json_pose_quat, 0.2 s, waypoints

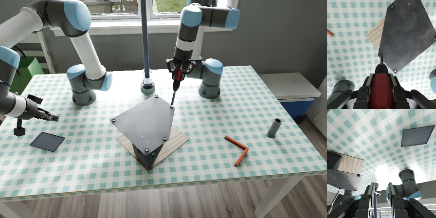R 529 -400 1052, -50 28 -82, -50 -87 1, 29. L 357 142 1104, -5 -12 -99, -6 -99 12, 33. Camera 1165 -8 1638, -74 7 -67, 9 100 1
{"right": {"position": [0.529, -0.400, 1.052], "rotation": [0.075, -0.921, 0.246, 0.292], "gripper": 0.029}, "left": {"position": [0.357, 0.142, 1.104], "rotation": [0.059, 0.998, -0.029, -0.025], "gripper": 0.033}}

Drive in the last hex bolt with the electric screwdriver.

{"right": {"position": [0.529, -0.400, 1.053]}, "left": {"position": [0.359, 0.142, 1.104], "rotation": [0.060, 0.997, -0.029, -0.026], "gripper": 0.000}}
